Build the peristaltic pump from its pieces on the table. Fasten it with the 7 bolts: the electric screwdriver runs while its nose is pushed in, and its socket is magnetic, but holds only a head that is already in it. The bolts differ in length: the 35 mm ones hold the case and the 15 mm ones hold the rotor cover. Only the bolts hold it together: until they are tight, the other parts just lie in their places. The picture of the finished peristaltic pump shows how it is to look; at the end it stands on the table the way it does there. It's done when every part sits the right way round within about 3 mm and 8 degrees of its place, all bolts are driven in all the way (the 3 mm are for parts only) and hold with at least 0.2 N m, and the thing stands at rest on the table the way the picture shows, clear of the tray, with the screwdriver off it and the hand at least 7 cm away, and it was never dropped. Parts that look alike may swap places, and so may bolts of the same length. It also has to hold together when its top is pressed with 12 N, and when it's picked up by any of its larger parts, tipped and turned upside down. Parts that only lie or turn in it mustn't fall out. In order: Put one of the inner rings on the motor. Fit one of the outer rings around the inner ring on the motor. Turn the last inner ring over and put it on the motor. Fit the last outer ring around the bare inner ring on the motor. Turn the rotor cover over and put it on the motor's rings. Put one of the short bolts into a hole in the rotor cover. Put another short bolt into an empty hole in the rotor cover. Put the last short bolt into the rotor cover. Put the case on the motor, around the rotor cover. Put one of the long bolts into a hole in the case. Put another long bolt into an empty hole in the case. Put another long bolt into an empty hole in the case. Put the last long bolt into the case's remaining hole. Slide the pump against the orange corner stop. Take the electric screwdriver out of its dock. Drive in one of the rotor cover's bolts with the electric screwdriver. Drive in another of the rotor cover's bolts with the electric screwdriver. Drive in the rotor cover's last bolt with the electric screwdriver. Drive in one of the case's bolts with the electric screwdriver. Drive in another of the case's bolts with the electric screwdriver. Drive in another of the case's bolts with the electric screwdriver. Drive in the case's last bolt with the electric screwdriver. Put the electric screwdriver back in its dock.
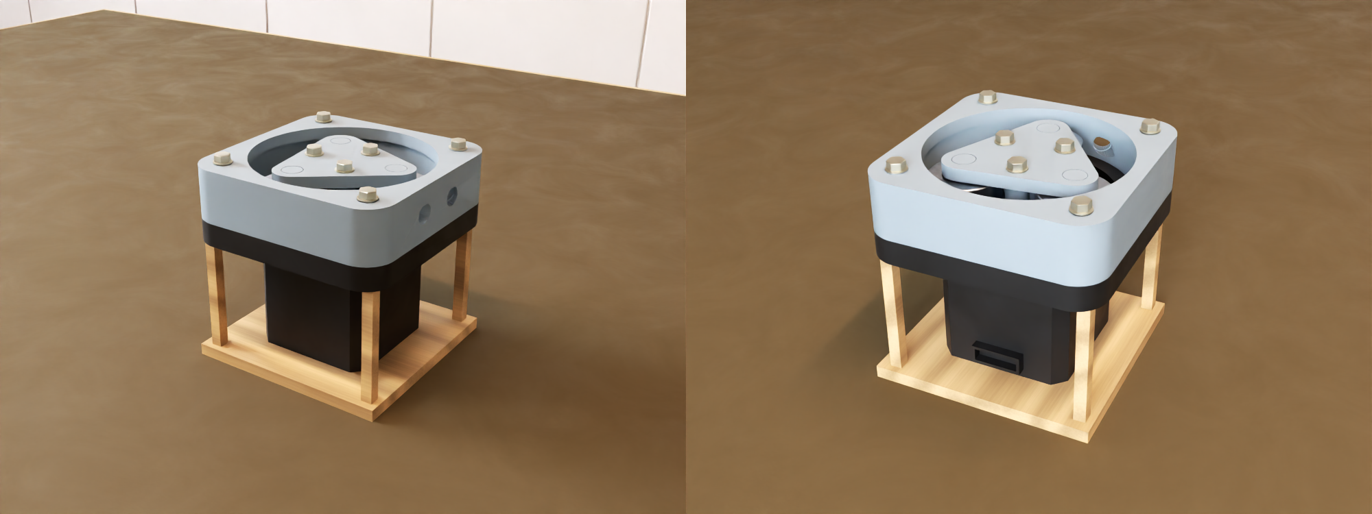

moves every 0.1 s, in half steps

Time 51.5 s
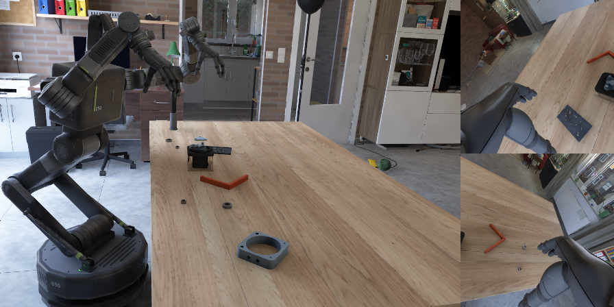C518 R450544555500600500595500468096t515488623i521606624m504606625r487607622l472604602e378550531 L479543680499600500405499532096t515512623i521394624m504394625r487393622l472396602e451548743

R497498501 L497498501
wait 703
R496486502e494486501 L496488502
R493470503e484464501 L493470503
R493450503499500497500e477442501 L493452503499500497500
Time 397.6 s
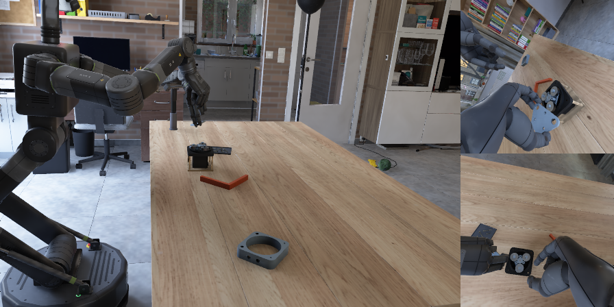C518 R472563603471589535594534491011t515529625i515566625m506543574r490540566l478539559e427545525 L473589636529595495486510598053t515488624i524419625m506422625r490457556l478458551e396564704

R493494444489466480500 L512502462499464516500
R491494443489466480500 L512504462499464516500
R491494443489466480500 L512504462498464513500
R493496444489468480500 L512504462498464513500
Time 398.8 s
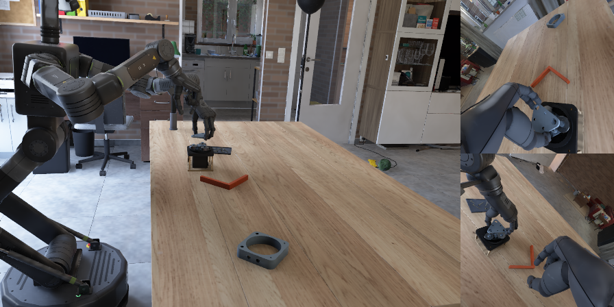C518 R469562568498600502586501550011t515529625i515566625m506543574r490540566l478539559e406544496 L479597616500600502427498568053t515488625i524419625m506422625r490457556l478458551e405561683

R495496489496492495500 L498524499500496500500
L497518501i499505500
L497508501
R497498501 L497502501
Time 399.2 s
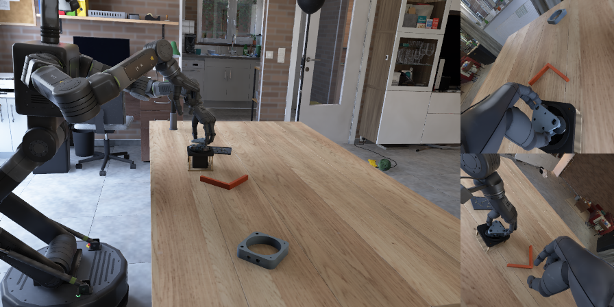C518 R469562567500600500585500553011t515529625i515566625m506543574r490540566l478539559e405544495 L479601615499600502425498567053t515488625i524419626m506422625r490457556l478458551e404563682

hold
hold
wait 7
Lm501504500
hold
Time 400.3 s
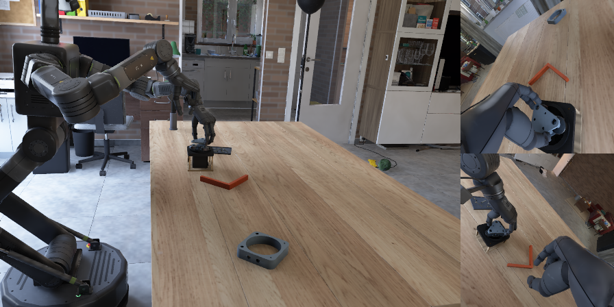C518 R469562567500600500585500553011t515529625i515566625m506543574r490540566l478539559e405544495 L479602615499600502425498567053t515488625i524419626m506422625r490457556l478458551e404563682

hold
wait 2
Lm500504499
hold
hold
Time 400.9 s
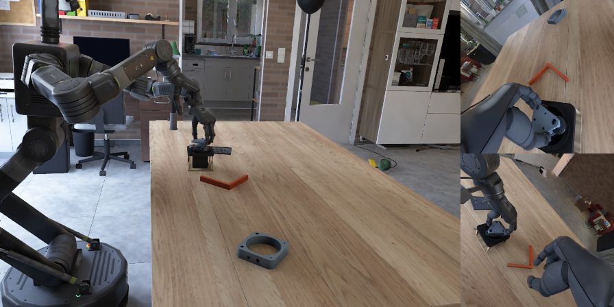C518 R469562567500600500585500553011t515529625i515566625m506543574r490540566l478539559e405544495 L479602615499600502425498567053t515488625i524419626m507422625r490457556l478458551e404563682

hold
hold
hold
hold
hold
hold
hold
hold
Lt501491499
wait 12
L498500503497500501500
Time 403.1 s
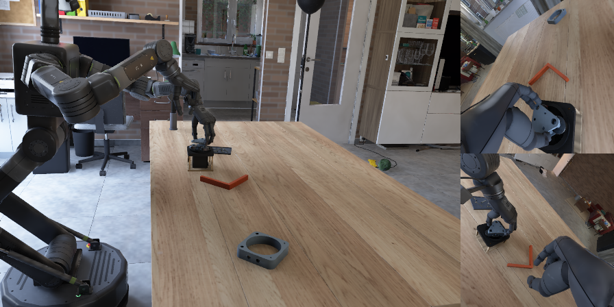C518 R469562567500600500585500553011t515529625i515566625m506543574r490540566l478539559e405544495 L479602615499600502425498567053t515488624i524419626m506422625r490457556l478458551e404563682

L498502506495500504500
L498504506495500504500
L499502504496500502500
L498502503
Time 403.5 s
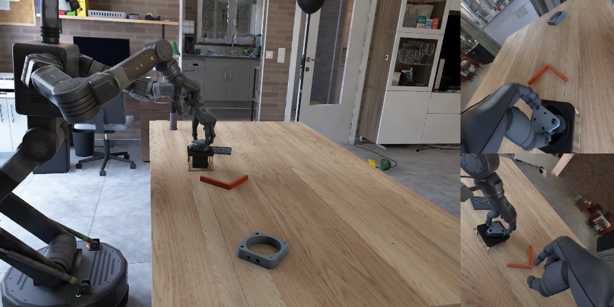C518 R469562567500600500585500553011t515529625i515566625m506543574r490540566l478539560e405544495 L479603616497600499426498567053t515488624i524419626m506422625r490457556l478458551e404564683

L497500505
hold
hold
hold
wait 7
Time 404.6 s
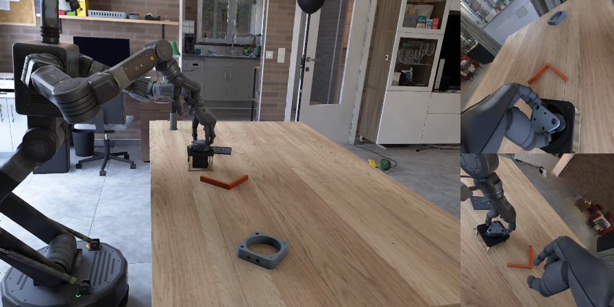C518 R469562567500600500585500553011t515529625i515566625m506543574r490540566l478539559e405544495 L479603616497600499425499567053t515488624i524419626m506422625r490457556l478458551e403564683

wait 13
Lm500505499
hold
hold
hold
Lm500504499
hold
hold
hold
hold
hold
hold
hold
hold
hold
hold
hold
L497500501
L498500499502500497500
L500502500
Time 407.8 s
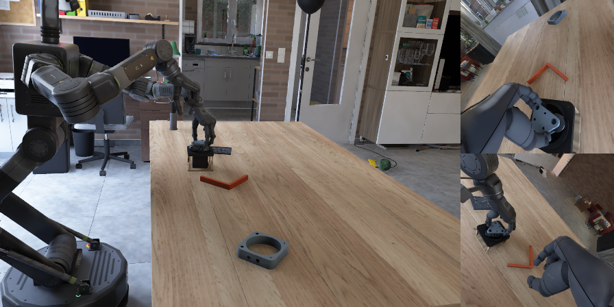C518 R469562567500600500585500553011t515529625i515566625m506543574r490540566l478539559e405544495 L479604616498600500426499567053t515488624i524419626m506422625r490457556l478458551e403564683

L499500502501502496500
L499502502
L499502502
L497504501
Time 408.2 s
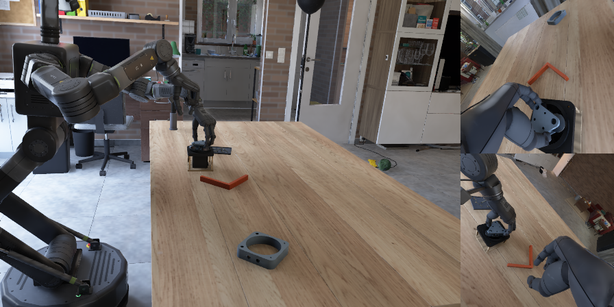C518 R468562567500600500585500553011t515529625i515566625m506543574r490540566l478539559e405544495 L479604616500600500426500567053t515488624i524419626m506422625r490457556l478458551e403565683

L496504502t500491500
L499498502
L499494502i499504499
Lt500490499
